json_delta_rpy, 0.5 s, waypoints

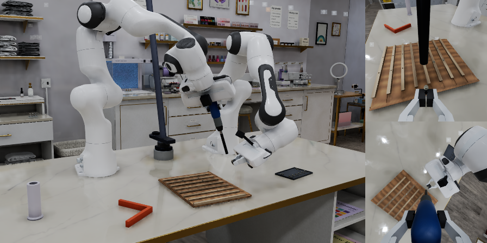R 462 -51 317, -9 54 -84, 80 55 26, 34. L 495 39 97, -31 -83 -46, -94 35 0, 2. Camera 1574 -923 509, -82 54 -17, 55 84 1

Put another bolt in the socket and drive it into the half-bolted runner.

{"right": {"position": {"x": 5.4, "y": 7.4, "z": -13.2}, "rotation": {"roll": 1.8, "pitch": -1.1, "yaw": 4.5}, "grip": 0.00}, "left": {"position": {"x": 0.3, "y": -0.4, "z": -0.2}, "rotation": {"roll": 0.0, "pitch": 0.0, "yaw": -0.1}, "grip": 0.04}}
